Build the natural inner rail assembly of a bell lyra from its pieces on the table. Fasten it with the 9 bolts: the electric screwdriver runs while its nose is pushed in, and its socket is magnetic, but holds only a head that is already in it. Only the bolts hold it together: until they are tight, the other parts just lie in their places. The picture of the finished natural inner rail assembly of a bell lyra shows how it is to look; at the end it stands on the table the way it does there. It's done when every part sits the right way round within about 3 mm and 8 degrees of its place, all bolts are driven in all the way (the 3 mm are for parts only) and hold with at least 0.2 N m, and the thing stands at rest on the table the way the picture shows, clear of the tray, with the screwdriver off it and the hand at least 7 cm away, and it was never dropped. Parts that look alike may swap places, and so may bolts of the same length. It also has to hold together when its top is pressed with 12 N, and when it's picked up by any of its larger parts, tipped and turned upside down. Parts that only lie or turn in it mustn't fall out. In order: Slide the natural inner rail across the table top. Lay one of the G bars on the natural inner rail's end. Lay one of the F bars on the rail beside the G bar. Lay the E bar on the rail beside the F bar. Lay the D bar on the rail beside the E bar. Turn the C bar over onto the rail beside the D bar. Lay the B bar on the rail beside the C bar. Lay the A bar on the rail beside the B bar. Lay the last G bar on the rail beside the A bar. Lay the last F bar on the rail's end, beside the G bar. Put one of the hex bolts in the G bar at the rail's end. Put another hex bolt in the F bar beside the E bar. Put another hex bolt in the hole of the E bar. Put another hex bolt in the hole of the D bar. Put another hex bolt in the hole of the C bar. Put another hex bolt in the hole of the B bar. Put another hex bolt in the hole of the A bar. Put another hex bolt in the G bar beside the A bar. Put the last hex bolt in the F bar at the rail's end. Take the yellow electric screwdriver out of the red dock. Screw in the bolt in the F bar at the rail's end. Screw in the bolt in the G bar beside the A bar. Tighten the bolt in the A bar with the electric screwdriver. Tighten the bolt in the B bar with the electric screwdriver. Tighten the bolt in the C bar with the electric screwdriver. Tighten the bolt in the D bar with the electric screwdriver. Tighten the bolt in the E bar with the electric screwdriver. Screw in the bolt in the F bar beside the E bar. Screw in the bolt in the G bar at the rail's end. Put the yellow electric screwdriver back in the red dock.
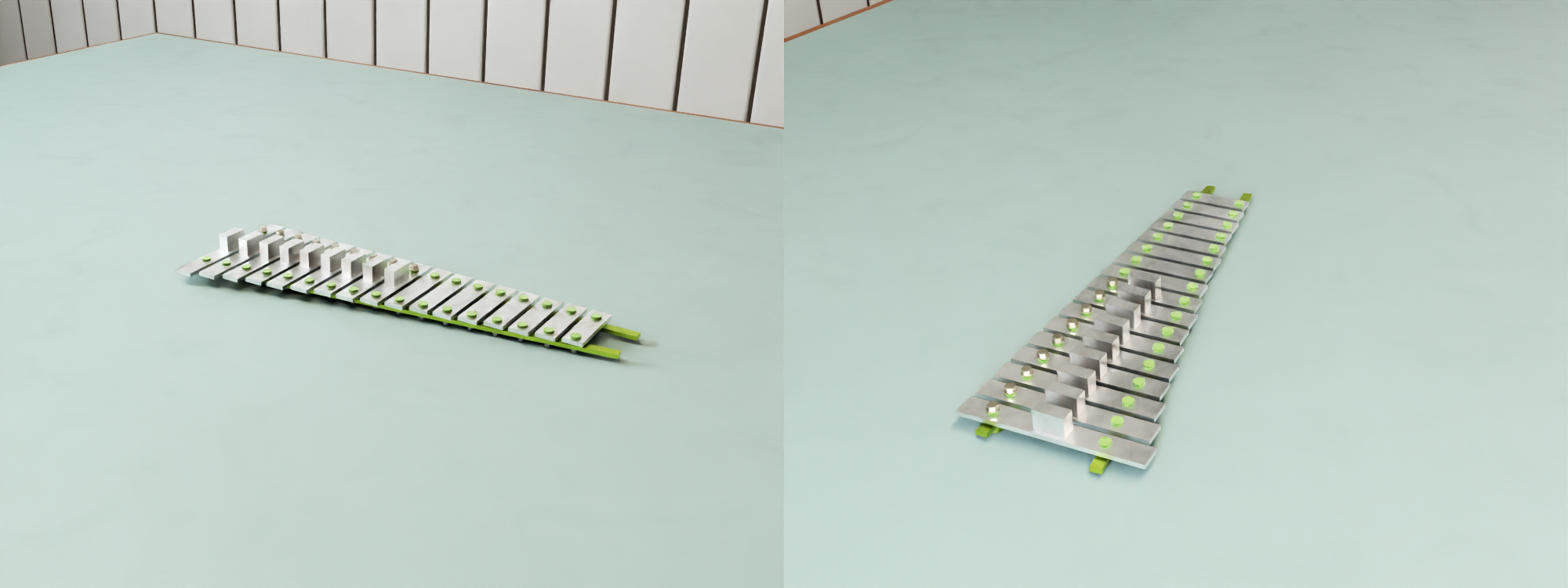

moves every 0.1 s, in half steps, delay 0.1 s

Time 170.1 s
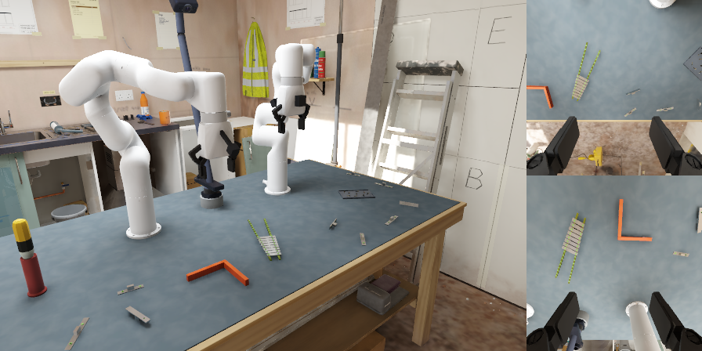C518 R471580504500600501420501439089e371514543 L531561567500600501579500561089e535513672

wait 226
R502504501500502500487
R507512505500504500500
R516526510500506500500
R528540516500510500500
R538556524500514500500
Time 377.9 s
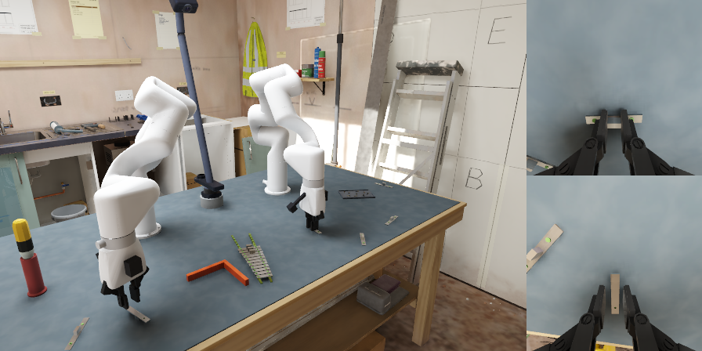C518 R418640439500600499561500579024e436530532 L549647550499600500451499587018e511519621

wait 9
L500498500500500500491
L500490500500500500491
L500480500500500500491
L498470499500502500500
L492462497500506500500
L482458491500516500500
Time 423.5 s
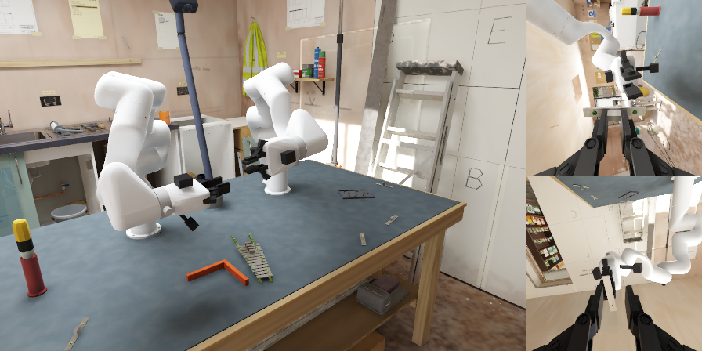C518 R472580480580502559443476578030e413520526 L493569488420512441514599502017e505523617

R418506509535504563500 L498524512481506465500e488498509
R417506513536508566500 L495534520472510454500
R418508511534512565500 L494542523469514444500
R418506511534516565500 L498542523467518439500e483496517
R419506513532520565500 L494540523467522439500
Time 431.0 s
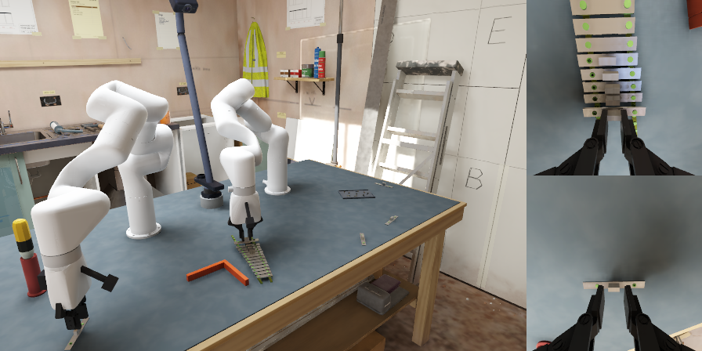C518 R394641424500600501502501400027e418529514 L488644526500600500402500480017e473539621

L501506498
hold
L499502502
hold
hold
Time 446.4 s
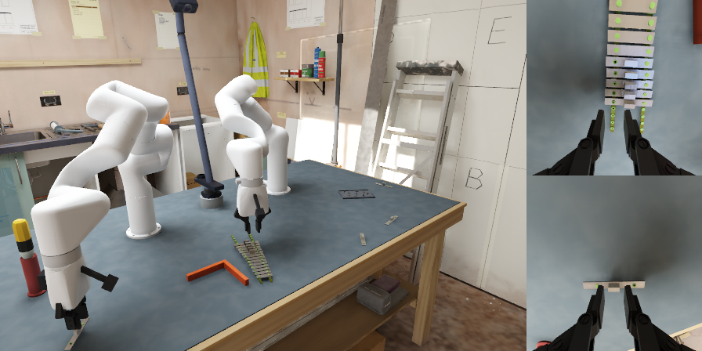C518 R394641424500600501502501400027e418529514 L499635526500600499405500467027e477535622

L600498504500468500500
L602500507500468500500e516504474
L602498505500466500500
L600502506500466500500
L605500504501466498500
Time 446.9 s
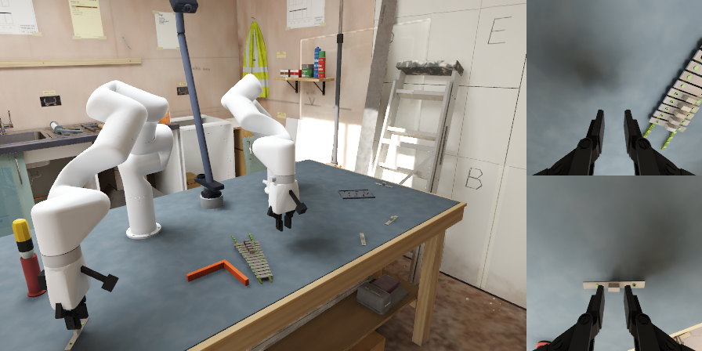C518 R394641424500600501502501400027e418529514 L527634527500600499420499440027e483535616

L603500503500468500500e526514463
L600498504500468500500
L600498506500466500500
L599500503500466500500
L600502506500466500500e538520460
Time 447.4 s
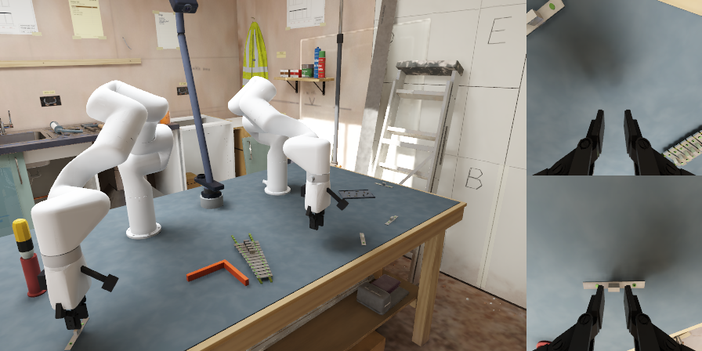C518 R394641424500600501502501400027e418529514 L555634529500600500444500417027e492539605

L600502506500468500500
L600502504498468499500
L593506506498470499500
L579512505500474500500
L558518504500480500500e530526475
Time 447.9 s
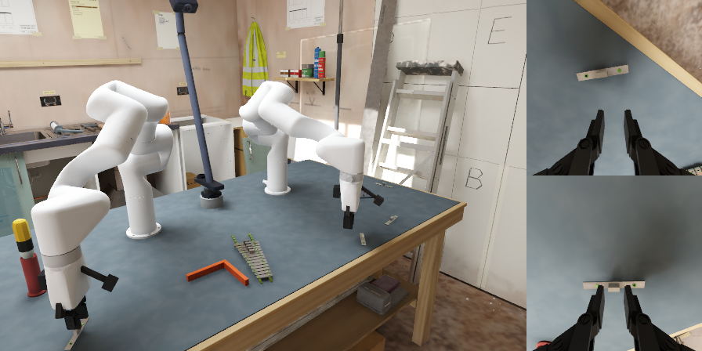C518 R394641424500600501502501400027e418529514 L582635530500600500471500404027e505545595

L542520502498486499500
L522518499498492499500
L512516502
L500510500
hold
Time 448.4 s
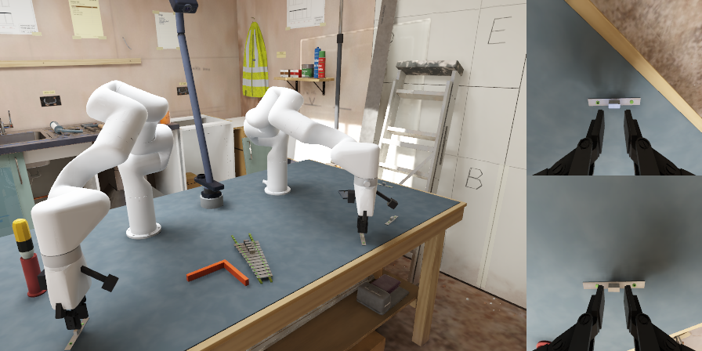C518 R394641424500600501502501400027e418529514 L589640530500600499480500402027e508548592

L500500500
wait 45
L500502500
L500510500
L497520501
L497524501
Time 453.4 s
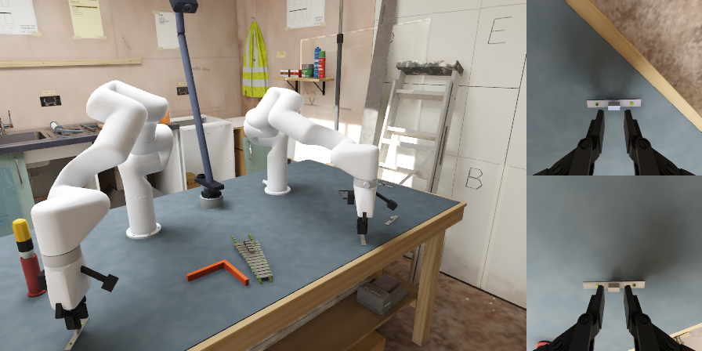C518 R394641424500600501502501400027e418529514 L589642531500600499480499402027e508549592

L500520500
L502516501
L500512500
hold
hold
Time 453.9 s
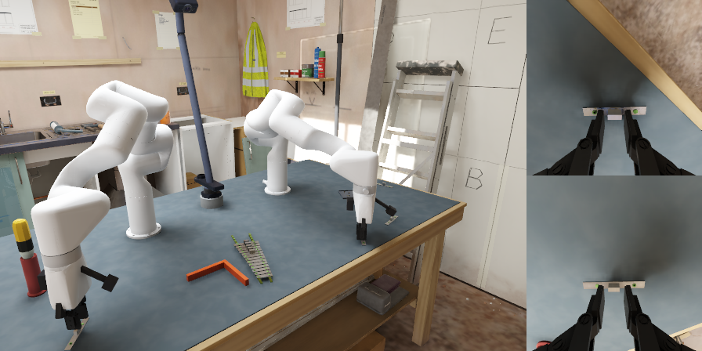C518 R394641424500600501502501400027e418529514 L589647531500600499480500402027e509551591

L500500500500500500489
hold
hold
hold
hold
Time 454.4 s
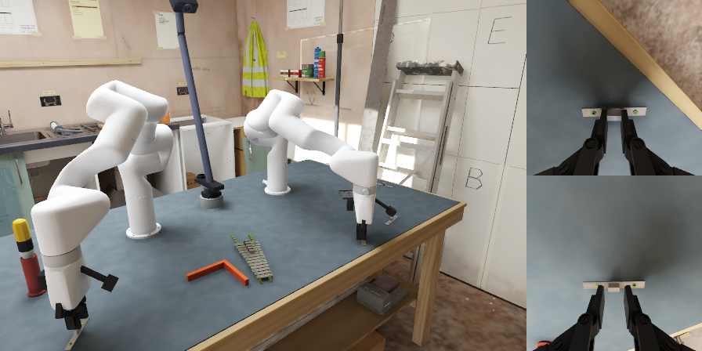C518 R394641424500600501502501400027e418529514 L589647531500600499480500402018e509551591

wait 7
L500498500500500500491
L500492500500500500491
L501484498500500500491
L498472499500502500500
L492462499
L479458499500506500500e480482514
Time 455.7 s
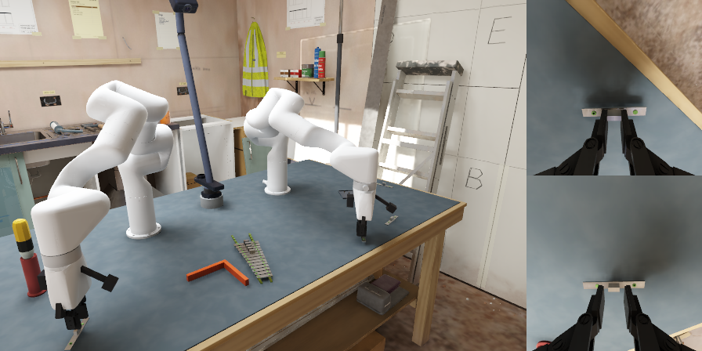C518 R394641424500600501502501400027e418529514 L588641531500600499479499402017e508548593

L464460500502512501500
L443470499502520501500
L426480499500524500500
L410492497501530498500
L403498499501532498500e449482537
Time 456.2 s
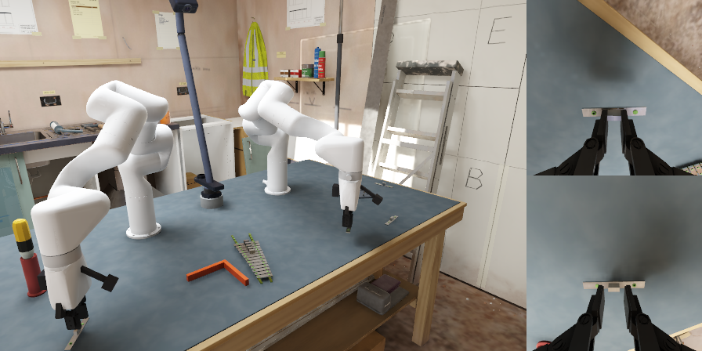C518 R394641424500600501502501400027e418529514 L571634530501600499460499408017e498541601

L399500498502532501500
L397502497502532501500
L395500496500534500500
L396502499500534500500e462488540
L398500500500534500500
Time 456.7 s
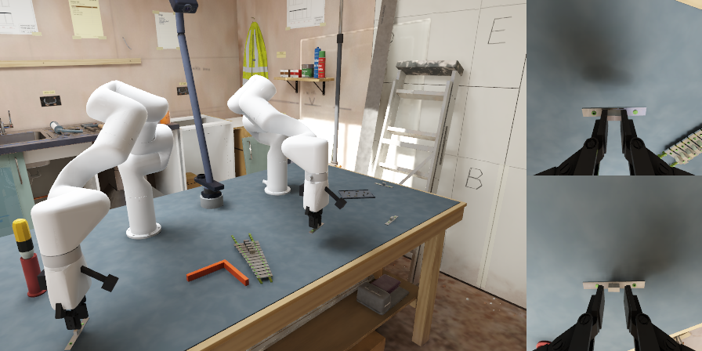C518 R394641424500600501502501400027e418529514 L543634530501600499433500426017e486536612

L394500500502534501500
L401500498502532501500
L398500500502532501500e475494534
L398500500500534500500
L397500502500534500500
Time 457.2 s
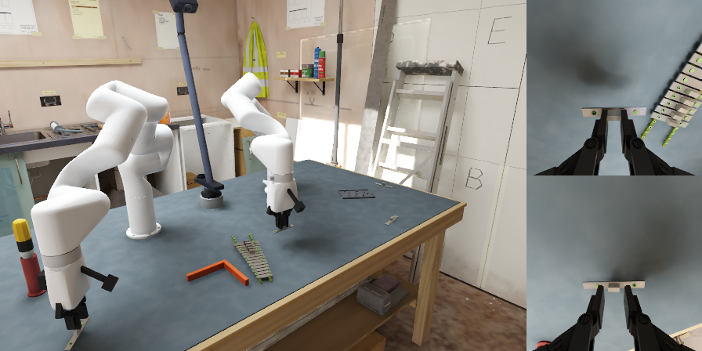C518 R394641424500600501502501400027e418529514 L514634530500600500413500451017e479533622

L398500500500532500500
L401502497500530500500e480504520
L418510498500526500500
L435518498499522502500
L462522499499514502500
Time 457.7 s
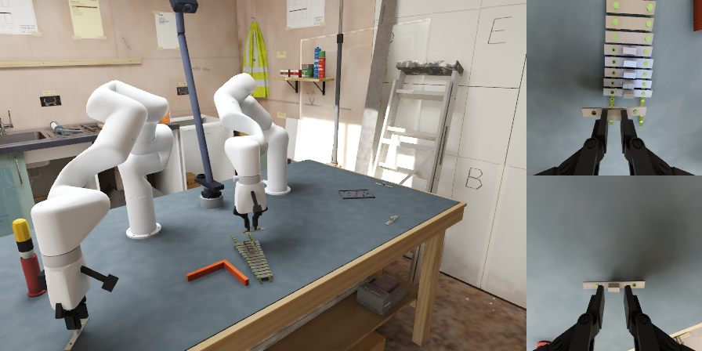C518 R394641424500600501502501400027e418529514 L490636530500600500403500476017e475534627

L479522499500508500500
L491520501
L496516501
hold
L502504501
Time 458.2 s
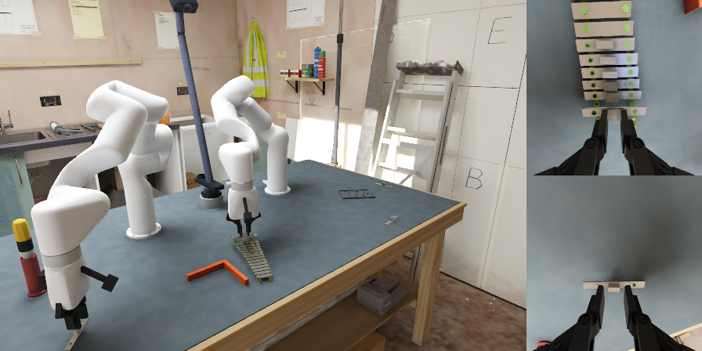C518 R394641424500600501502501400027e418529514 L487641529500600500402500479017e474536625

hold
hold
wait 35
L500506500
L499512497
L498516499
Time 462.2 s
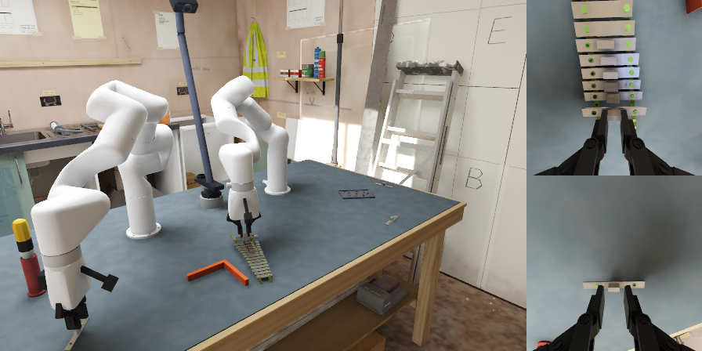C518 R394641424500600501502501400027e418529514 L487642529500600500402500479017e474537625

L498512499
L500510500e494508500
L502506501
L500502500
hold
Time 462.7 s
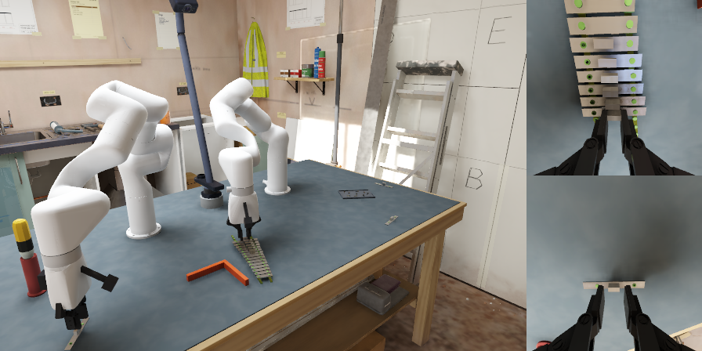C518 R394641424500600501502501400027e418529514 L487644529500600500402500479017e473538624

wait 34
L500502500
hold
L500504500
hold
L500502500500500500514
L500502500500500500507
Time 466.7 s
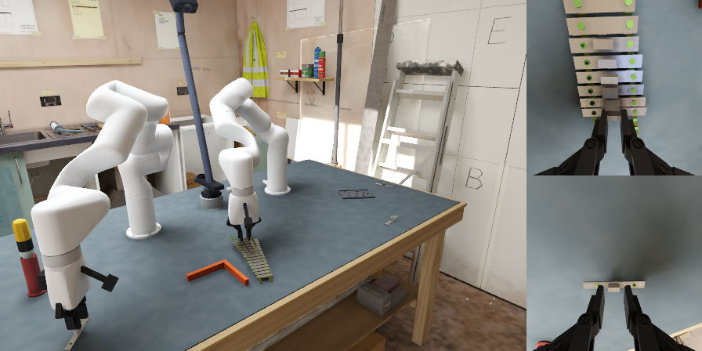C518 R394641424500600501502501400027e418529514 L487645529500600500402500479017e473538624

hold
hold
hold
hold
hold
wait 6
